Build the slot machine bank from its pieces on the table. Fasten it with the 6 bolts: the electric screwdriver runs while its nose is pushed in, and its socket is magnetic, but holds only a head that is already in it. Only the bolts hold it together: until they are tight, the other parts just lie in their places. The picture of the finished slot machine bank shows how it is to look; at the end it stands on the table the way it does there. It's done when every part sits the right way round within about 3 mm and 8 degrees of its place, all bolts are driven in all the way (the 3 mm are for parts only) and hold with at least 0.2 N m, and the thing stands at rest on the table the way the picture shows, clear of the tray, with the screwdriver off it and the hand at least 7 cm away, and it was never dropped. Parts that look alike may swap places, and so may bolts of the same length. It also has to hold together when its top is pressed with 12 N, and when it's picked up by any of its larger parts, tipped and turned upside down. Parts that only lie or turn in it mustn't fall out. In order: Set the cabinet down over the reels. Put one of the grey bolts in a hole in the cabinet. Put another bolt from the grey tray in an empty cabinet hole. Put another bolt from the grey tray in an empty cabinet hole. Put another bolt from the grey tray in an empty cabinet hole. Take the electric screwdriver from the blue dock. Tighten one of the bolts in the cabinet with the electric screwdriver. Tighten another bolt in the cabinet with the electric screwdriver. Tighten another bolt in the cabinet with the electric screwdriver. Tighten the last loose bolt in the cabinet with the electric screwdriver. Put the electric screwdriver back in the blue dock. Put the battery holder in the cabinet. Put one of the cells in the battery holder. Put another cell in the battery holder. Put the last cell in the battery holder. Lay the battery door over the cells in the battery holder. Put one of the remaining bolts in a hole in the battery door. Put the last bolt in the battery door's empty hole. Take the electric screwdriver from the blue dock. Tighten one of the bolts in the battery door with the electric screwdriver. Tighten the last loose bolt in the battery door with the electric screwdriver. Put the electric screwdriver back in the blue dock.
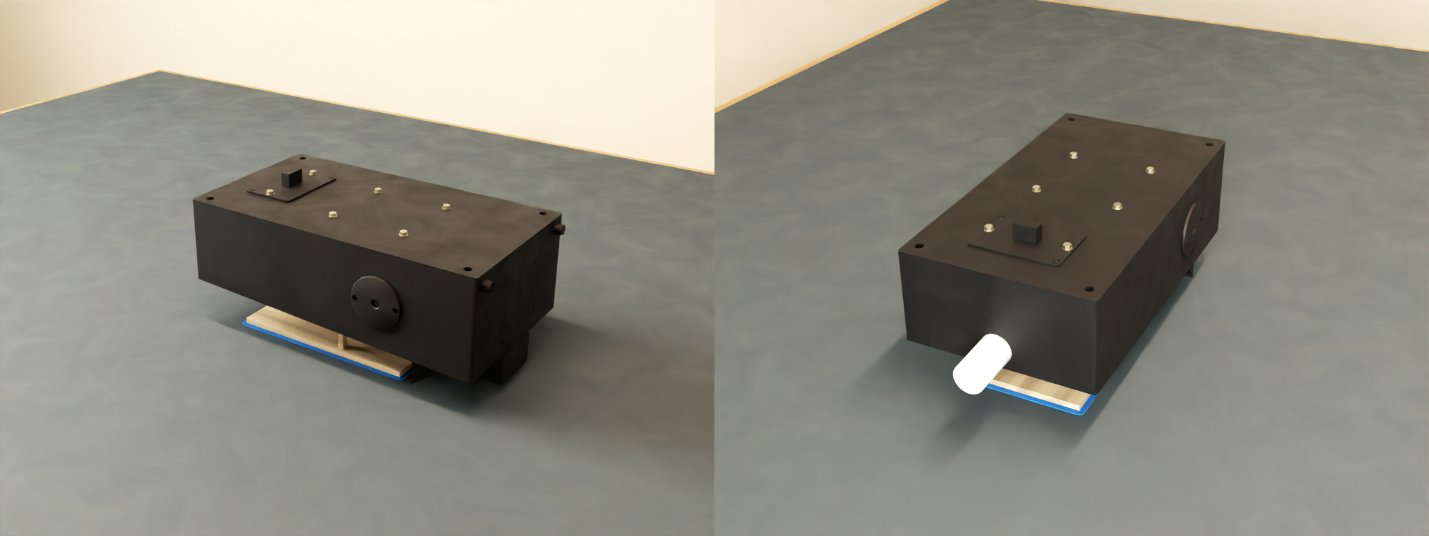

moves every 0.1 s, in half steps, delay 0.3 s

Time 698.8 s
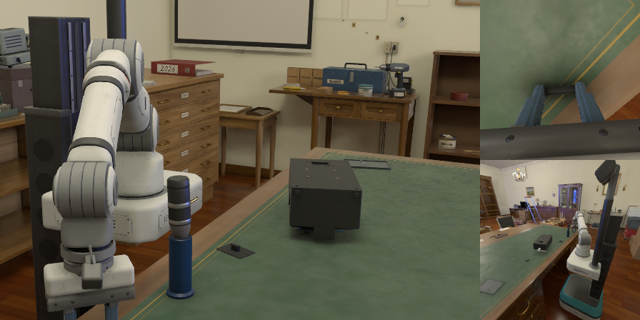C514 R449618429500600500407500464039e443528516

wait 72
R500494500
R498478499
R497456501
R500428500
R502406501500502500500
R505396503
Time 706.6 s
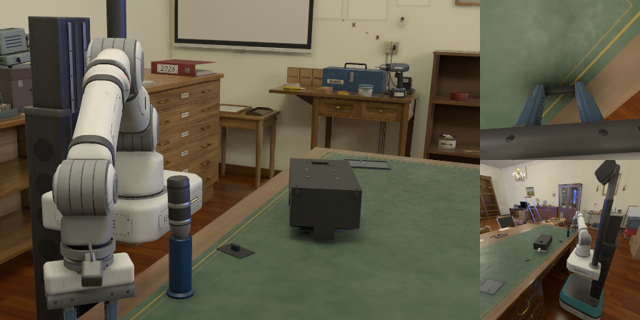C514 R449615429500600500407500464038e443526517

R504394508500502500500
R508396517500504500500
R510396528500504500500
R517398536501506503500
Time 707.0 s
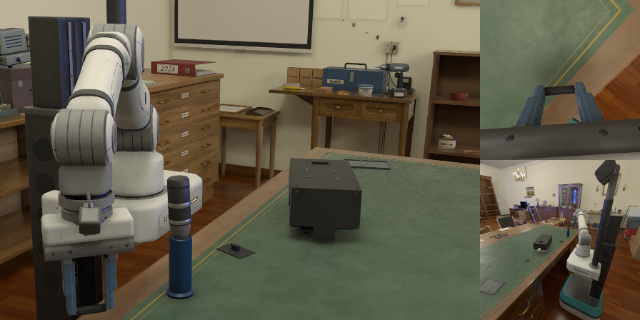C514 R449598429500600500406500465038e443521520

R523402540501506503500
R529410549502506501500
R534418560502506501500
R541432572499508502500
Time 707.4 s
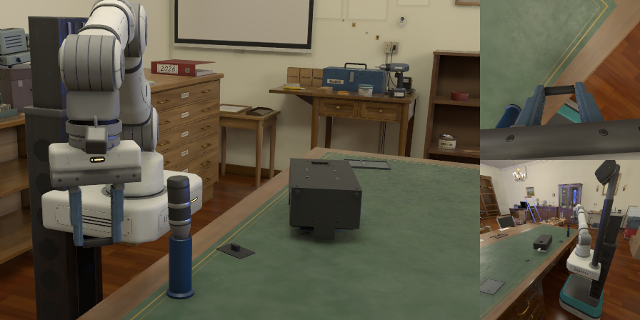C514 R452576434500600499405500468038e444511527

R548448579499508502500
R549460584502508501500
R549474587502508501500
R553488590502506501500
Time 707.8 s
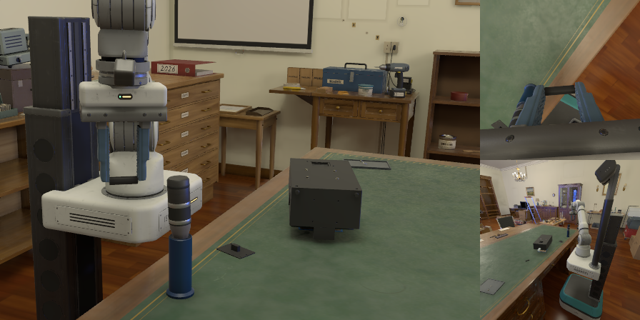C514 R460559446499600499404498473038e447498539

R554500591502506501500
R554510588502508501500
R554516588501508503500
R555516589499508502500
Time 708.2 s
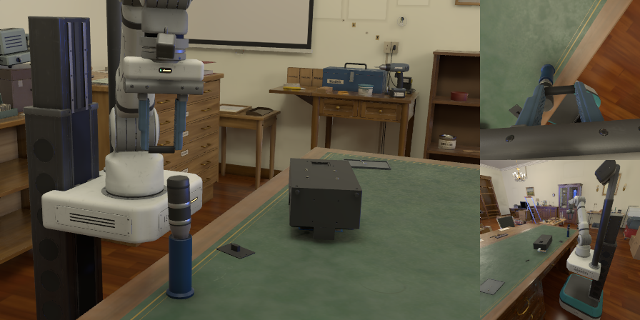C514 R472553467497600499402497479038e451485559

R555514589500508500500
R554512588502506501500
R555510586502506501500
R557512590500508500500
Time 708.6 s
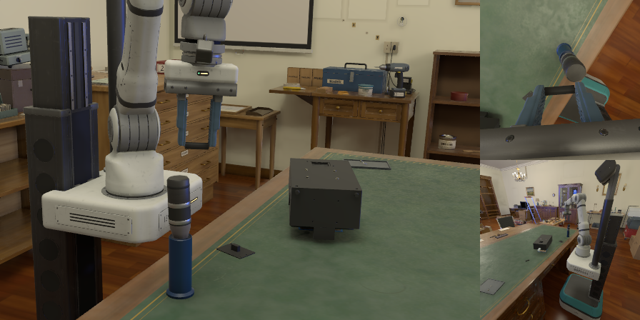C514 R483556483495600499401495484038e452480569

R555516593500508500500
R552518594502506501500
R550516593502506501500
R551514591502508501500
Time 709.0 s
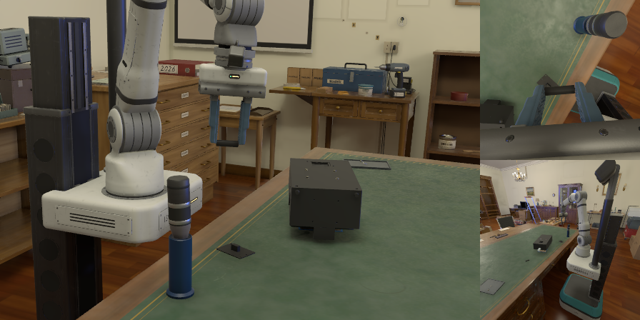C514 R496559502494600499401494490038e453477580

R553514592500508500500
R555516593500508500500
R555516596502508501500
R555516593502508501500
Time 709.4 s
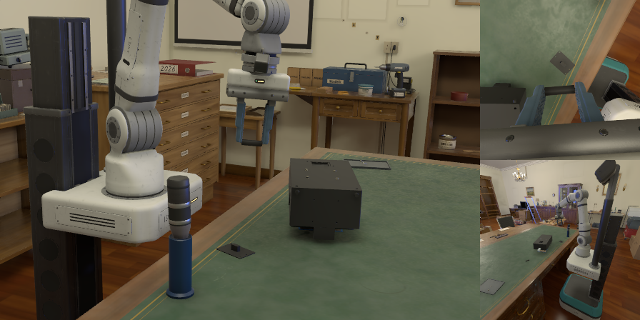C514 R507562522493600500400493495038e453475588

R555518589502506501500
R554520588502506501500
R555522586502508501500
R555522582500506500500
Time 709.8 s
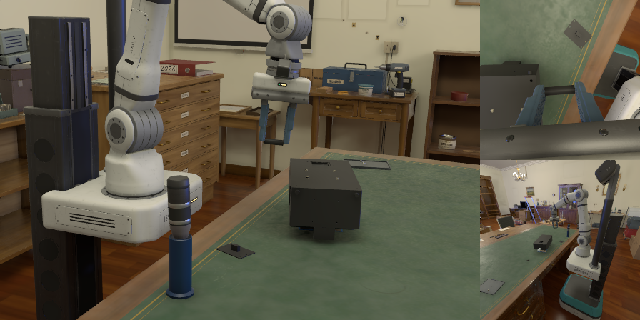C514 R519566541492600500400492501038e455474593

R554522581500506500500
R554522588
R553524592502504501500
R553528590
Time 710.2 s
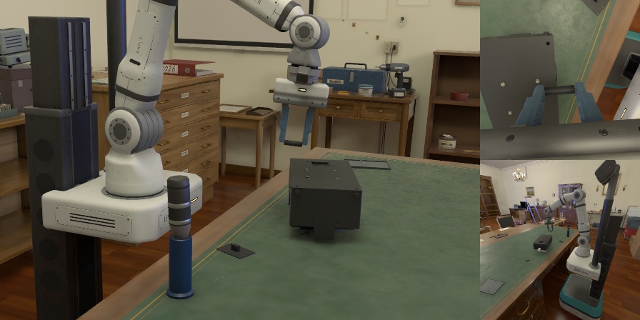C514 R531570560490600500401490506038e460475596

R550532583501502498500
R544534574
R537534559
R524532536
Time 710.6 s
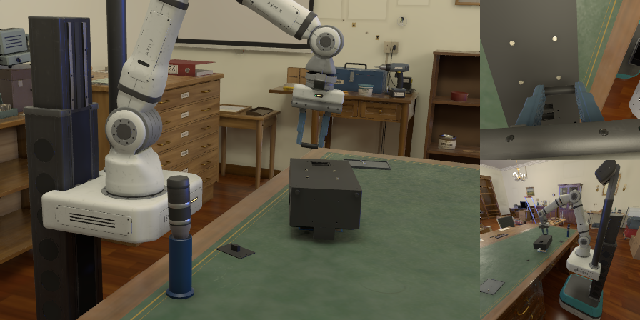C514 R543576578489599500401489509038e468477599

R511526515
hold
hold
hold
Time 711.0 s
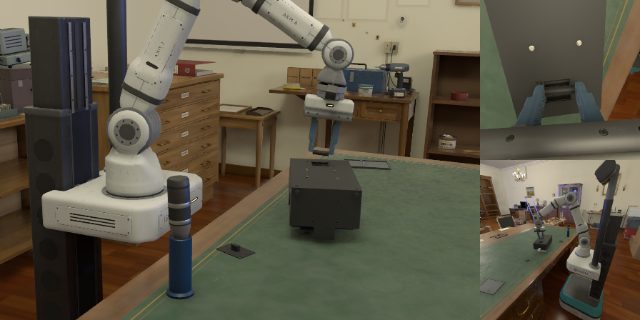C514 R551584591490599501401490509038e477480601

R500500500
hold
hold
hold
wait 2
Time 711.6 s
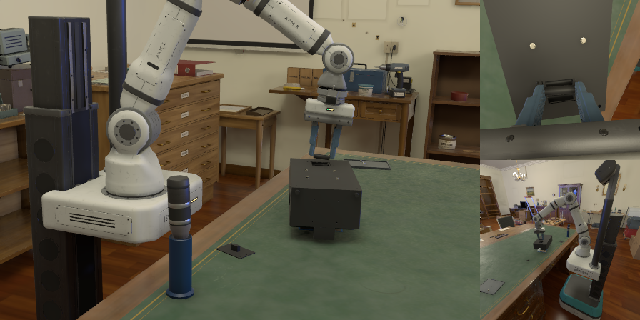C514 R551585591490600501401490509038e477481601

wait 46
R500502500
R499506502
R499510502
R497512501
R497512501
R500510500
R500508500
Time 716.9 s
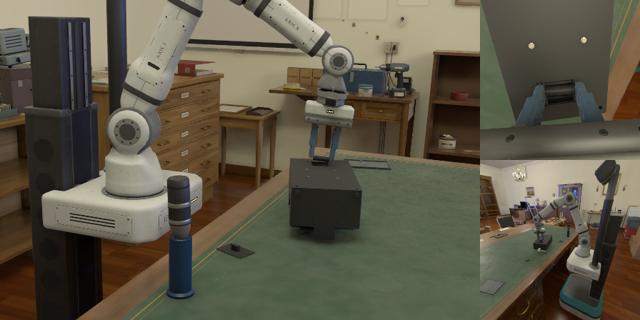C514 R551586591490600501401490509038e478481601

hold
R500502500
R503502499
R504502501
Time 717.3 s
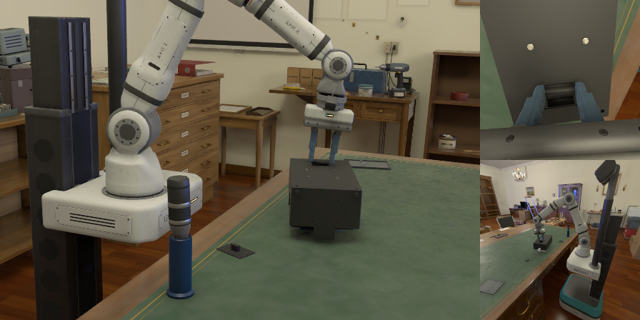C514 R551588591490600501401490509038e479481601

R504502501499500497500
R503502499498500492500
R501502498499500487500
R501502498499500487500
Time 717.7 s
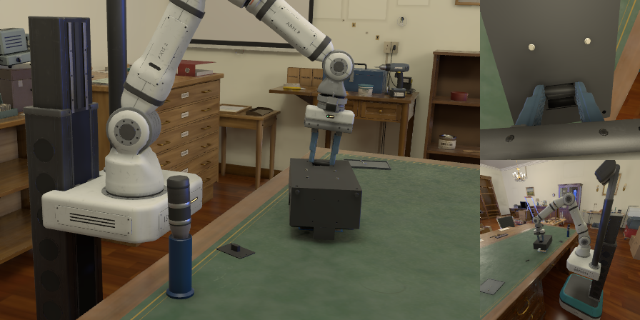C514 R552589591490600501401490509038e479481601

R500504500500500490500
R500504500
R498504499499500497500
hold
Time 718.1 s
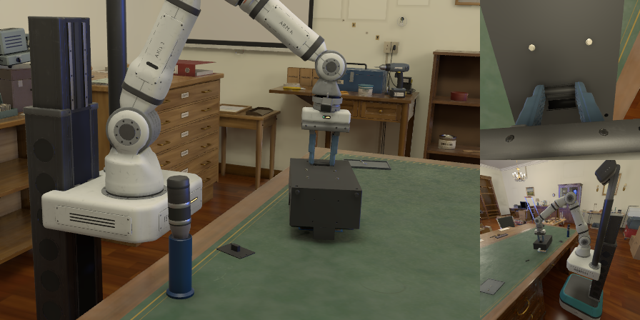C514 R552589591498600500400498509038e476480601

hold
hold
hold
hold
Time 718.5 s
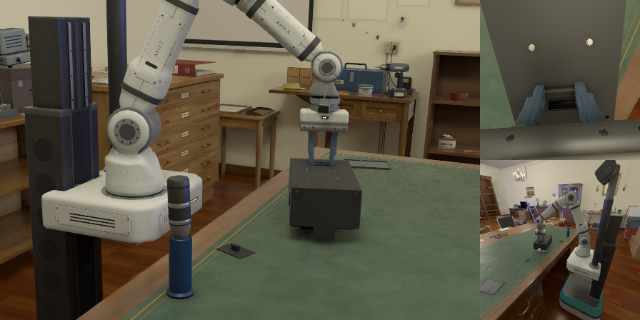C514 R552590591501600500400501509038e475480601

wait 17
R498500499499500504500
R500496500502502511500
R500494500501502513500
R500498500501500503500
R500500500500498493500
R500504500500500490500
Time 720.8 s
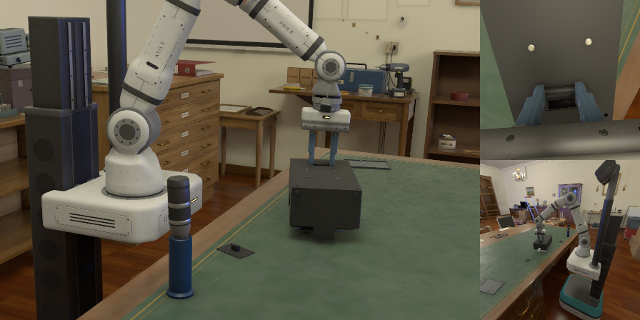C514 R552589591496600500401496510038e476480601

R500506500
R497504501499500497500
hold
R496502499
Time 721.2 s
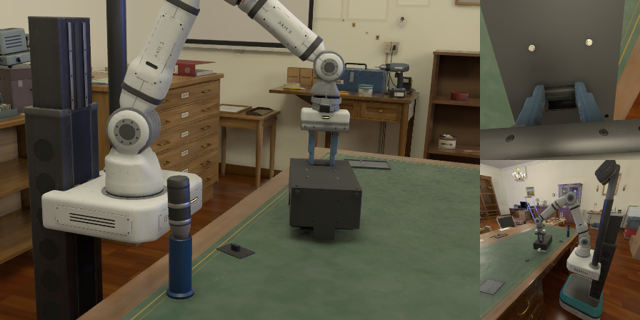C514 R552590591500600500400500510038e476480601

hold
hold
hold
hold
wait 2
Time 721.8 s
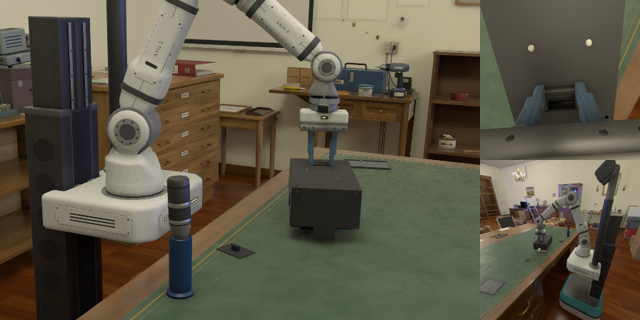C514 R551590591501600500400501509038e475479601

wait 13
R497502501499500502514
R497502501499500502505
hold
hold
hold
hold
hold
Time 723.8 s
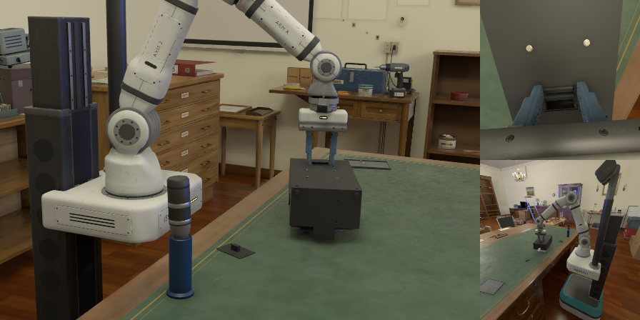C514 R551590591501600499400501509043e474479602

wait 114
R503488502
R504472508502500501505
R512468535500496500500
R523478565500490500506
R534492584500480500500
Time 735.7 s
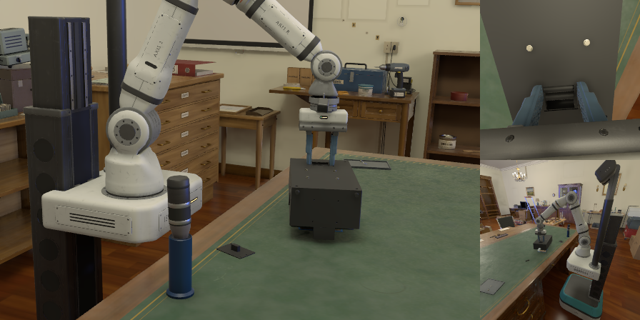C514 R551589591500600499400500509043e474479602

R539502588502470501504
R542510587502464501500
R542516584500462500504
R538520582501464498500
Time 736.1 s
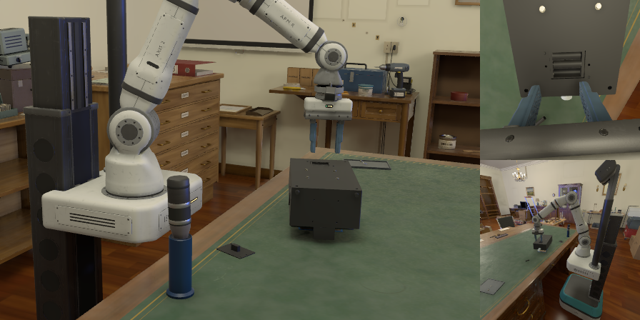C514 R556584603500600499400500502049e476480605

R534520581501464498504
R533530579503464499500
R532540578502464501504
R532552570500464500500
